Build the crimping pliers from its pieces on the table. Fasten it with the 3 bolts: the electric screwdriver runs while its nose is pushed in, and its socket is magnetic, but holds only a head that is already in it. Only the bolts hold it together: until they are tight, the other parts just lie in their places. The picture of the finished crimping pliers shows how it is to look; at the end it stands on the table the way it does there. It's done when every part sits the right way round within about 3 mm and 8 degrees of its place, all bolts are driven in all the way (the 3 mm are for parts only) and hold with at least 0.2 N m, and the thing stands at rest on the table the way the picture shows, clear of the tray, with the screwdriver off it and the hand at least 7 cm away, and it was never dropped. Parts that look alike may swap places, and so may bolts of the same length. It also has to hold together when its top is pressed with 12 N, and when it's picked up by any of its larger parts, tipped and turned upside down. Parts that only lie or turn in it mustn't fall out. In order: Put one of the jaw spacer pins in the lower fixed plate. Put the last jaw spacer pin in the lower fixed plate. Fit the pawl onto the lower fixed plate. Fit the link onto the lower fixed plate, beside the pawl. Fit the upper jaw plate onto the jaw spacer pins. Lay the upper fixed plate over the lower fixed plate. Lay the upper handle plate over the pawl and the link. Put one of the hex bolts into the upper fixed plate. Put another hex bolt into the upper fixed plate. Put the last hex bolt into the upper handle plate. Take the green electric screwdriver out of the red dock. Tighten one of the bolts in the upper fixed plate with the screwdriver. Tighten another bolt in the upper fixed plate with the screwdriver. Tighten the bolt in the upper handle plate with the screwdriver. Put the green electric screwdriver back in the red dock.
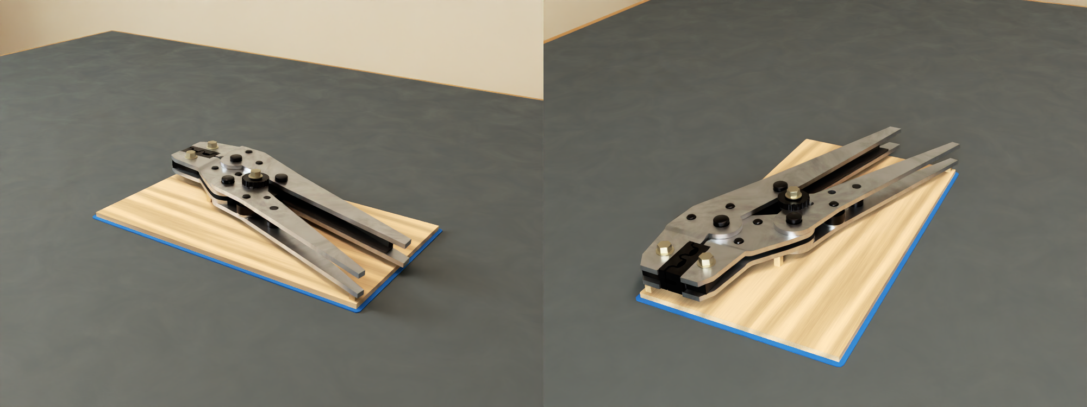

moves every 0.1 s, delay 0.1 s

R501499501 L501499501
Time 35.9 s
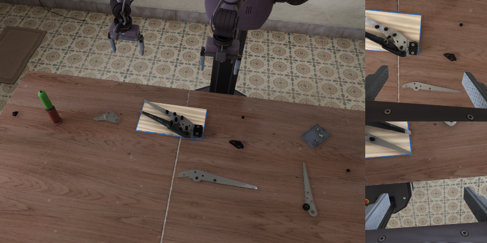C554 R448725499500600500401500515110e444642572 L538705454500600499599500485110e603616502

hold
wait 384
R502500502499500499500
R502502503
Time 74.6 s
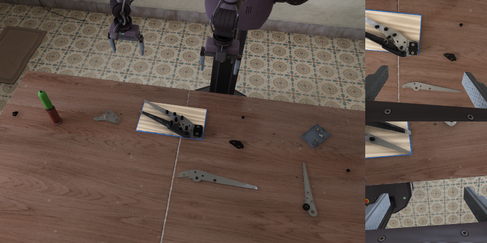C554 R448725499500600500401500515110e444642573 L538705454500600500599500485110e603616502

R502503503499499498500
R502504502499498497500e496510503
R503505502498498496500
R504506502498498495500e495513505
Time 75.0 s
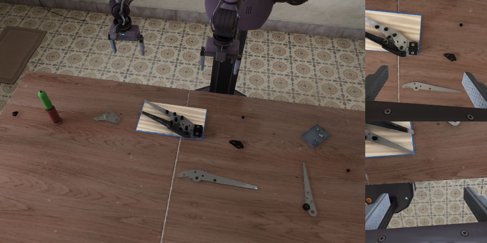C554 R448727500505600498401505513110e443646575 L538705454500600500599500485110e603617502

R506507502497497495500e494516505
R508509501497496495500e493518504
R510509500497496494500e493519503
R512510498497495493500e493521502 L502500501
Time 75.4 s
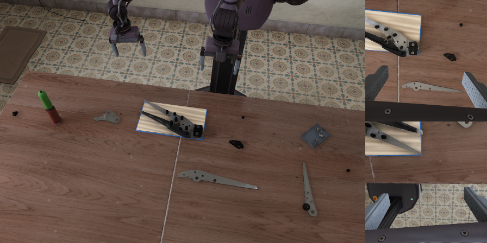C554 R451731500513599495401514508110e441653578 L538705454500600500599500485110e603616502

R514511497496493493500e493523500
R517511495496492493500e493524498
R521511493496490493500e494524494
R524511492495489493500e494525492
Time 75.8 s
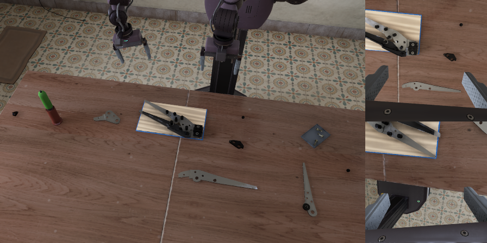C554 R457736498525596491403525496110e438663577 L538705454500600500599500485110e603616502

R525509490495488493500e494525490
R527508487495486494500
R529508488495485495500e495522482
R530505487494485496500
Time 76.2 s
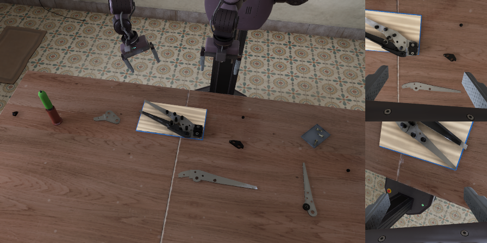C554 R468741492537593490409533474110e436672572 L538705454500600500599500485110e603617502

R530504487494484496500
R529502488494482497500e497511475
R528501488494482499500e498506474
R527500489495482501500e500502473 Le498502499
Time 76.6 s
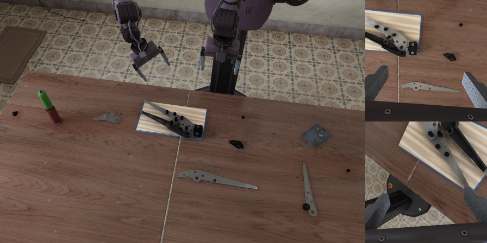C554 R481742486544590493421534448110e435677562 L538705454500600499599500485110e603615501

R524499490495482502500
R524492490494478504500e501492468
R522491490493476506500e503484466
R515496492495480506500e504484471 Le498503499
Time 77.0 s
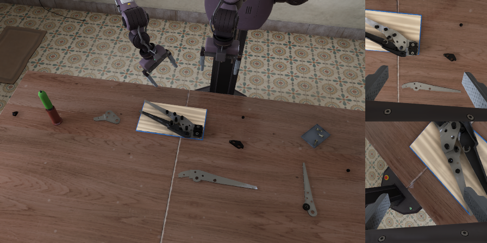C554 R491742481541591498440525424110e435675550 L538705454500600499599500485110e603615501

R509498494496483506500e504485477
R504494494496484508500e505482479 Le497505501
R501494496496486508500e506479481
R497495497497487508500e506480485 Le498503500
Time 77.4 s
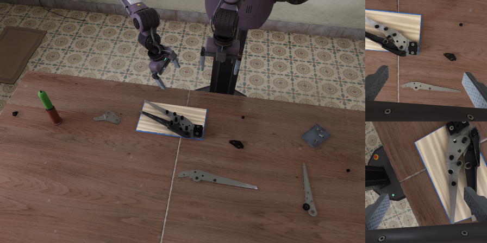C554 R493741478531595502459515410110e437668542 L538705454500600500599500485110e603615501

R494495496497488509500e508478487
R492494496497490509500e508480489
R491492497498491509500e507479491
R489493498498492508500e507480492
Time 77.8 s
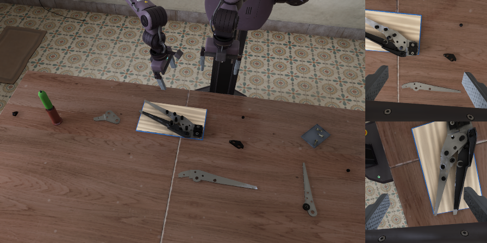C554 R490739476519598502471508404110e440659538 L538705454500600500599500485110e603616502

R488493498498493508500e507482495
R489493498499494507500e507483496
R490493499499495506500
R491493499499496506500e506487497
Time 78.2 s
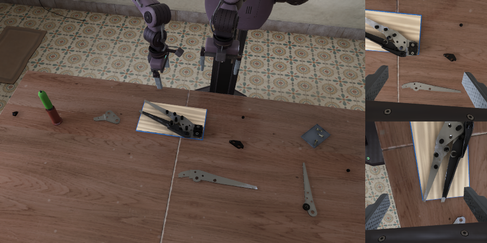C554 R484736475508600501481503402110e443652537 L538705454500600500599500485110e603616502

R492494500499497505500
R494495500499498504500e504491498
R496497501
R498498501500500501500
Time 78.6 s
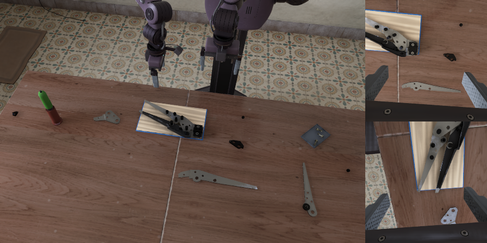C554 R480734474501600500485500401110e444648537 L538705454500600499599500485110e603616502

hold
hold
hold
hold
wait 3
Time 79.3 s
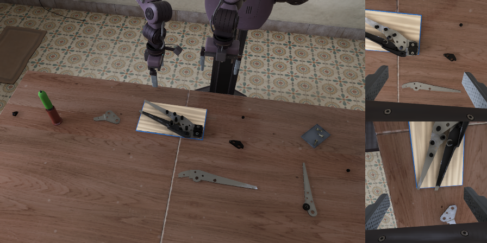C554 R480734474501600500485501401110e444648537 L538705454500600500599500485110e603616502

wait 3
L502500501500499500460
L504503501500496500460
L507509502500491500460
L512518504500484500500
L517526506500477500500
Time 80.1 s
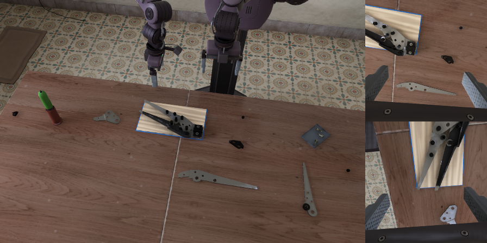C554 R480734474501600500485500401110e444648537 L540710454500600500600500499100e605617499

L520533507499472501460
L521537507499469500460
L523537507500467500460
L524536507500467500470
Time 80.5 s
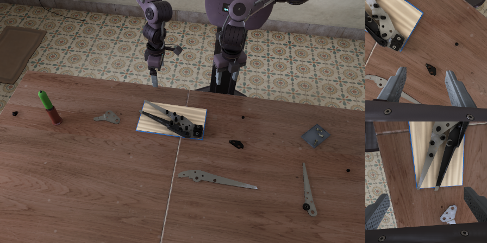C554 R480734474501600500485500401110e444648537 L549726457500600499589500545043e614624489

L524536508500467500500
L523536509500467500500
L524535509500467500500
L524535509499467500500
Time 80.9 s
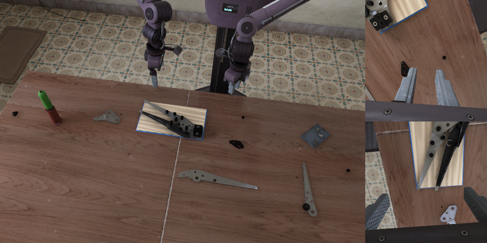C554 R480734474501600500485500401110e444648537 L561744460500600500550500586027e622633481

L524537508499466500500
L524538507500466500500
L524538507500467500500
L523538506500468500500
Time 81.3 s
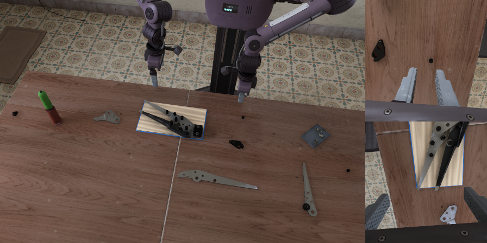C554 R480734474501600500485500401110e444648537 L570759463501600500507500600027e629645475

L519535506500472501500
L515533506499477500500e513532491
L511528504499485500500
L506523501500491500500
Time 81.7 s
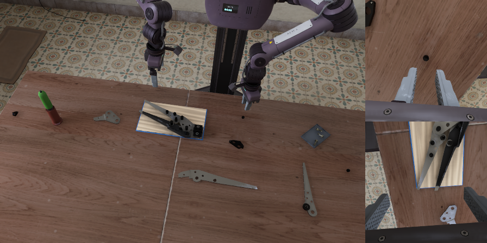C554 R480734474501600500485500401110e444648537 L577774465500600500472500596027e635658471

L503516500e500516496
L500509500
R501499501 L500504500
hold
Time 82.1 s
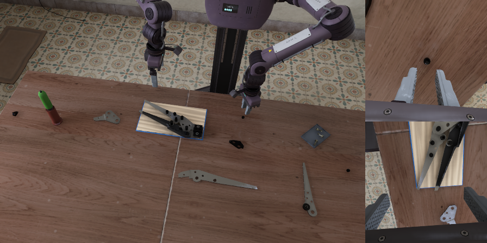C554 R480734474501600500485501401110e444648537 L577779464501600500469500595027e634662470

L501499501
hold
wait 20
L501502501
L501505500
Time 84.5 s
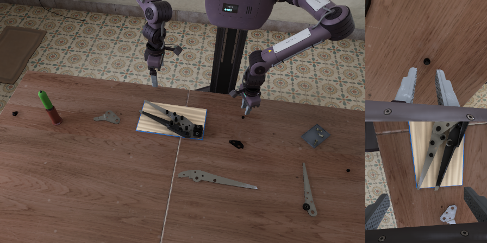C554 R480734474501600500485500401110e444648537 L577779464501600500469500595027e634662470

L502511500e501514498
L502517501e504524498
Re503497497 L501520501e505527498
L501519501499499501500e504526499
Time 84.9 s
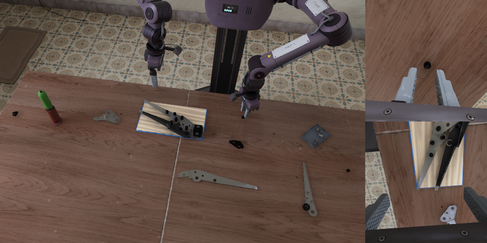C554 R480734474501600500485501401110e444648537 L577786464501600500469500595027e636671469

L501516502
L502513503
L501507502
L501503502
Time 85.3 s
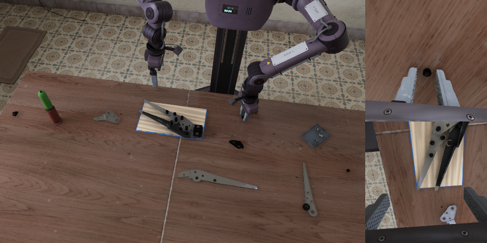C554 R480733474501600500485500401110e444648538 L577792465500600499468501595027e636676469

hold
L501500500500500500473
hold
hold
hold
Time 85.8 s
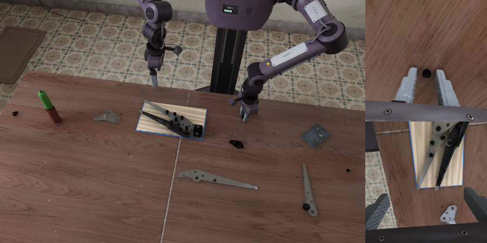C554 R480734474501600500485500401110e444648537 L577792465500600499468501595027e636677469

hold
hold
hold
L501498501
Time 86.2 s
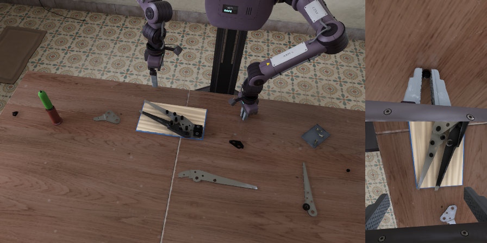C554 R480734474501600500485501401110e444648537 L577792465500600499468501595012e636677469

L501497501
L500493501
L500487501
L501483501
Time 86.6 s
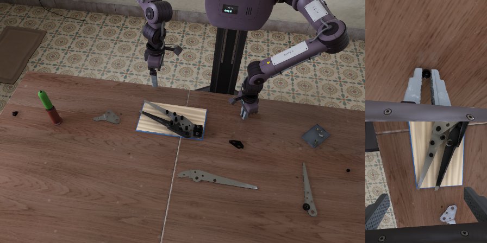C554 R480734474501600500485501401110e444648537 L577789465500600499468501595012e636675469

L501481501
L501483501
L501487502
L501492501
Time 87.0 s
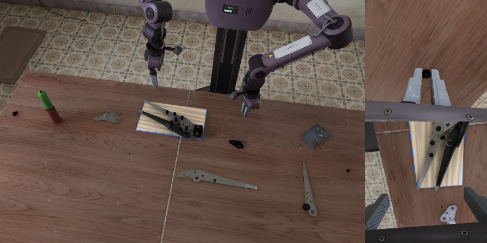C554 R480734474501600500485500401110e444648537 L577782465500600499468501595012e638671470

hold
hold
hold
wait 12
B501499500
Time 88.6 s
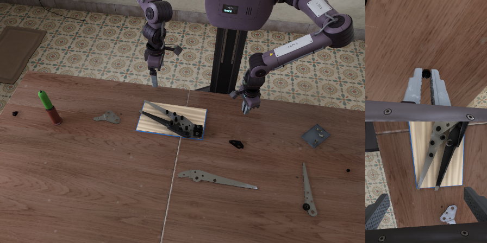C554 R480734474501600500485501401110e444648537 L577782465500600499468501595012e638670470

B507496500
B517491500
B527486500
B535482499
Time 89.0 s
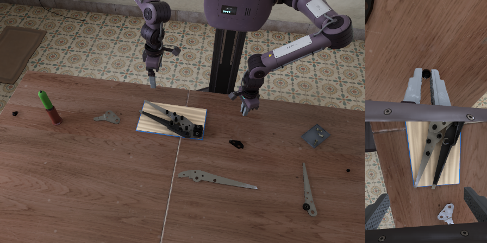C554 R476733469500600500485500401110e440648531 L573781459500600499468501595012e634670464

B541479499
B543477499
B542477499
B539479499
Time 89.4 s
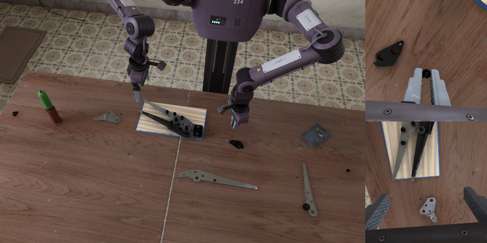C554 R462734451501600501485501401110e427648515 L559782442500600500468500595012e621670447

B534483500
B525487500
B515492500
hold
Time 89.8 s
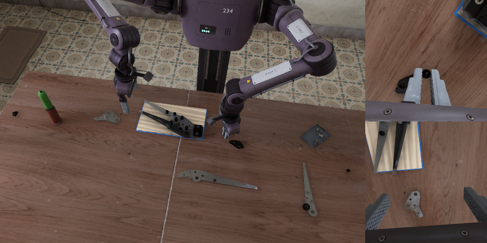C554 R454734440501600501484501401110e419648504 L551782431500600500469500595012e613670436

hold
hold
hold
hold
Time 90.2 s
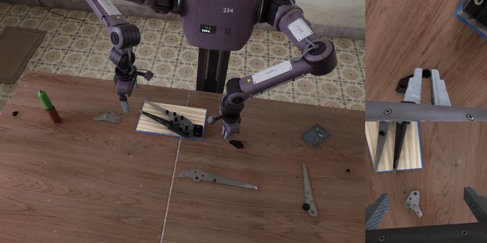C554 R455733441501600500485500401110e419648504 L552781432500600499469501595012e613670436

hold
hold
hold
hold
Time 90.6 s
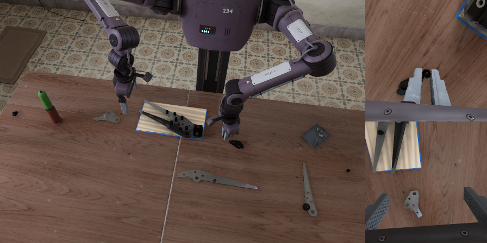C554 R455734441501600500484501401110e419648504 L552782431500600499469501595012e613670436

hold
hold
hold
hold
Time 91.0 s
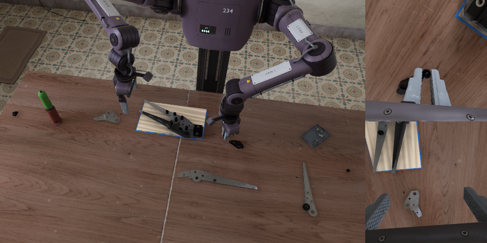C554 R455734441501600500484501401110e419648504 L552782431500600499469501595012e613670436

hold
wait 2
L500499501
L497496503
L493491506
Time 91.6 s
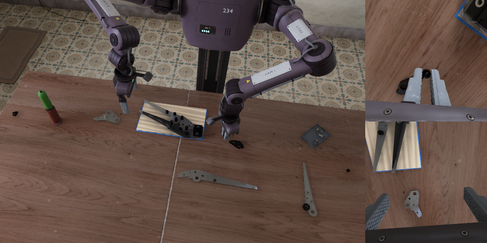C554 R455734441501600500484501401110e419648504 L551781432500600499469501595012e613670436

L486484509
L478478511
L471478514
L466481517
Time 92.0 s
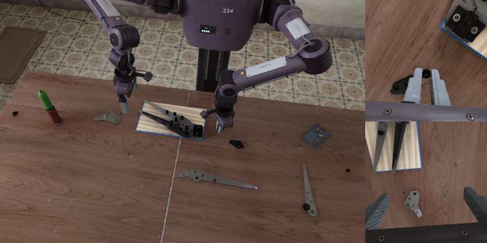C554 R455733441501600500484500401110e419648504 L542773436500600499469501595012e606667435

L462489519
L460497521
L462504521
L465510519
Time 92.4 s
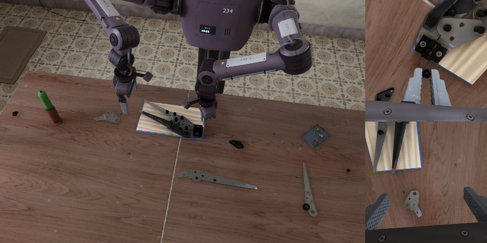C554 R454734441501600500484501401110e419648504 L524771445500600499469501595012e589669434

L472515515
L480518510
L490519505
L497516502e491508502
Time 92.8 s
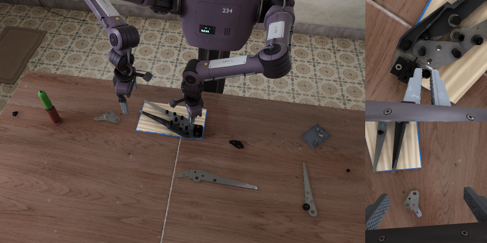C554 R454734441501600500484500401110e419648504 L514779450500600499469501595012e578675436

L500511502
L501506502
hold
hold
